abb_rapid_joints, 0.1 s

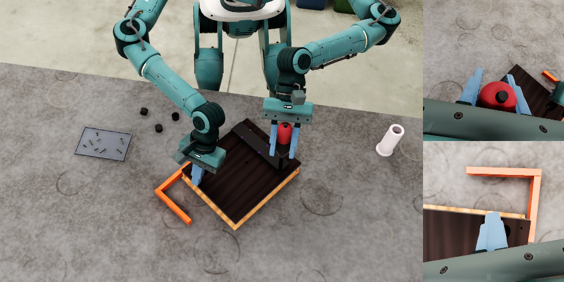R joints 85 28 -92 67 -110 80 76, 629 -224 825, 26 -18 -95, -57 -82 0, 0. L joints 89 11 -79 76 -132 69 48, 655 -22 978, 72 -17 -67, -30 -95 -8, 34. Torso joints 298. Base. Camera 1154 -239 1830, -54 6 -84, 10 100 0
T_ROB_R: MoveAbsJ [85.4,28.4,-91.8,67.0,-110.1,79.7,76.0], vmax, fine, tool0;
T_ROB_R: g_MoveTo 0.0;
T_ROB_L: MoveAbsJ [88.5,11.1,-79.5,75.6,-132.2,68.8,48.5], vmax, fine, tool0;
T_ROB_L: g_MoveTo 33.6;
Set_torso [297.8];
Set_base [0.0,0.0,0.0];

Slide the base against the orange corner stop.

T_ROB_R: MoveAbsJ [84.8,28.2,-92.0,66.4,-110.2,79.0,75.8], vmax, fine, tool0;
T_ROB_R: g_MoveTo 0.5;
T_ROB_L: MoveAbsJ [88.3,10.7,-79.5,75.1,-132.4,68.3,48.8], vmax, fine, tool0;
T_ROB_L: g_MoveTo 9.8;
